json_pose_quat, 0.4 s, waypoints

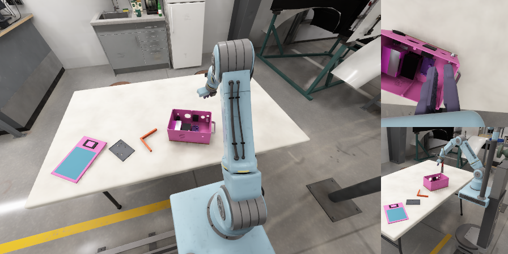R 663 -109 1007, 34 7 -94, 21 -98 1, 11. Base. Camera 12 165 1566, 61 -16 -78, -25 -97 0
{"arm": {"position": [0.663, -0.109, 1.007], "rotation": [0.016, -0.978, -0.107, -0.177], "gripper": 0.011}, "base": [0.000, 0.000, 0.000]}

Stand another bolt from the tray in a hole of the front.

{"arm": {"position": [0.664, -0.109, 1.006]}, "base": [0.001, 0.120, 0.000]}
